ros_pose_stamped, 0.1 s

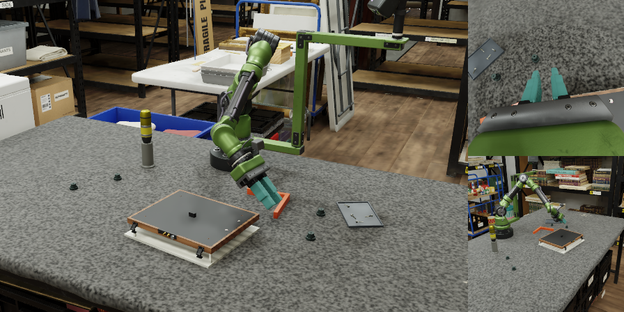R 400 308 95, 12 73 -68, 99 -16 0, 23. Camera 1615 794 731, -84 -41 -36, -44 90 1
pose: {position: {x: 0.4002, y: 0.3075, z: 0.0950}, orientation: {x: -0.698, y: -0.592, z: -0.309, w: 0.259}}
gripper: {position: 0.0234}

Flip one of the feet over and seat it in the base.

pose: {position: {x: 0.3822, y: 0.3424, z: 0.0835}, orientation: {x: -0.673, y: -0.567, z: -0.365, w: 0.304}}
gripper: {position: 0.0404}
